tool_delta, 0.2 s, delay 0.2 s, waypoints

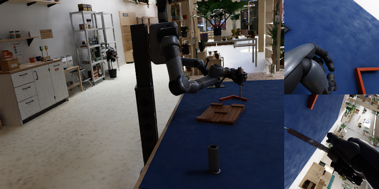R 621 390 1543, 80 32 -51, 52 7 85, 0, tips 66 96 78, 23 32 78, 6 28 67, -12 25 63. L 532 482 1939, 10 58 -81, -78 -46 -43, 0, tips 17 -37 107, 25 -56 109, 6 -44 75, -13 -41 66. Base. Camera 576, -3 25 97, 99 11 0

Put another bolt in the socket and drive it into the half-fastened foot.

R521497510t501499501i500500493m500504494r500504493 L457450435519470498501t500500500i500500500m500500500r500500500 B500500500
